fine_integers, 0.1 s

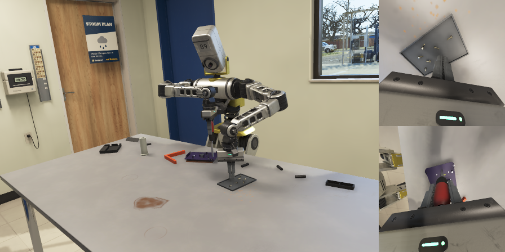R 294 145 160, 0 0 -100, 91 40 0, 30. L 466 400 32, 0 0 -100, 59 -81 0, 2. Base. Camera 1415 1137 549, -68 -70 -23, -70 71 -9
29357,14538,15960,-17147,-26323,-18,3036,46630,40007,3162,-29878,-9704,5,184,0,0,0

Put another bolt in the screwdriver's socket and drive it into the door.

29357,14537,16560,-17105,-26351,-25,2036,46623,40007,3172,-29876,-9707,0,28,-9,-2,0
